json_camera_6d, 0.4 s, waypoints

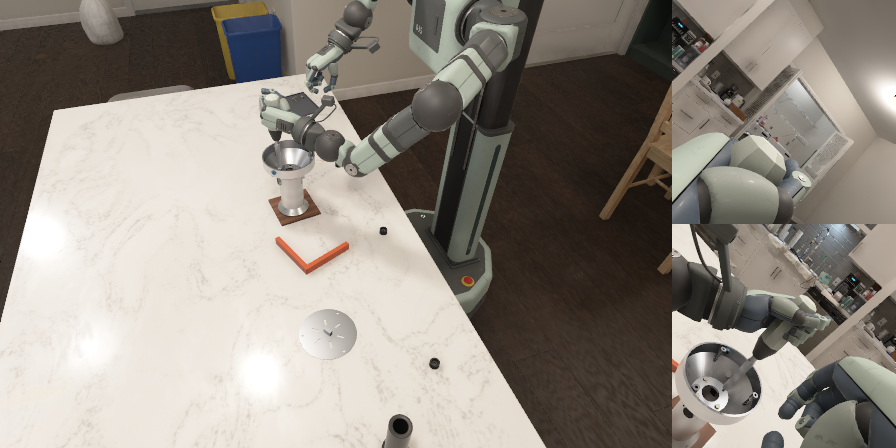R -38 -322 1140, -8 85 52, -86 21 -47, 6, tips 15 26 90, 15 53 91, 5 37 62, -8 34 55. L -159 -302 1071, -34 -78 52, 92 -17 35, 0, tips 31 -53 86, 17 -31 65, 5 -27 61, -7 -24 57. Base. Camera 1613, -1 -71 -70
{"right": {"position": [-0.038, -0.322, 1.140], "rotation": [0.510, 0.484, -0.711, -0.856, 0.207, -0.473], "gripper": 0.006, "thumb": [0.015, 0.026, 0.090], "index": [0.015, 0.053, 0.091], "middle": [0.005, 0.037, 0.062], "ring": [-0.008, 0.034, 0.055]}, "left": {"position": [-0.159, -0.302, 1.071], "rotation": [0.191, -0.597, -0.779, 0.920, -0.168, 0.354], "gripper": 0.000, "thumb": [0.031, -0.053, 0.086], "index": [0.017, -0.031, 0.065], "middle": [0.005, -0.027, 0.061], "ring": [-0.007, -0.024, 0.057]}, "base": [0.000, 0.000, 0.000]}

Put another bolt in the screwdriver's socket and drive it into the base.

{"right": {"position": [-0.038, -0.322, 1.140], "rotation": [0.510, 0.484, -0.711, -0.856, 0.207, -0.473], "gripper": 0.006, "thumb": [0.015, 0.027, 0.090], "index": [0.015, 0.053, 0.091], "middle": [0.005, 0.037, 0.062], "ring": [-0.008, 0.034, 0.055]}, "left": {"position": [-0.158, -0.297, 1.076], "rotation": [0.187, -0.602, -0.776, 0.920, -0.169, 0.353], "gripper": 0.000, "thumb": [0.029, -0.063, 0.080], "index": [0.017, -0.036, 0.043], "middle": [0.005, -0.037, 0.047], "ring": [-0.008, -0.034, 0.040]}, "base": [0.000, 0.000, 0.000]}
